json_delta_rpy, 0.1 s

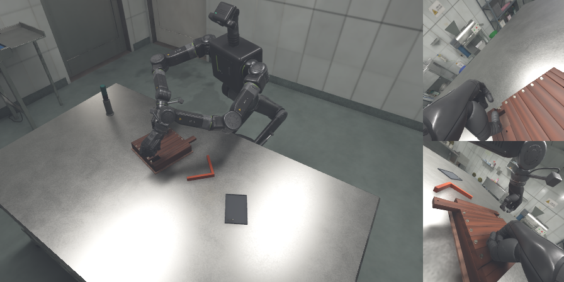R 572 75 37, 22 28 -93, 60 71 36, 0, tips 34 68 98, 21 43 63, 5 40 64, -10 38 59, -22 37 55. L 707 213 83, 0 1 -100, -100 -10 0, 11, tips 17 -28 106, 17 -66 108, 6 -44 74, -10 -40 66, -21 -39 60. Base. Camera 1042 1152 1059, -43 -59 -68, -81 59 1

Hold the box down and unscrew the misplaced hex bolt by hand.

{"left": {"position": {"x": 1.6, "y": 1.6, "z": -3.5}, "rotation": {"roll": 0.0, "pitch": 0.0, "yaw": -3.1}, "grip": 0.05}}
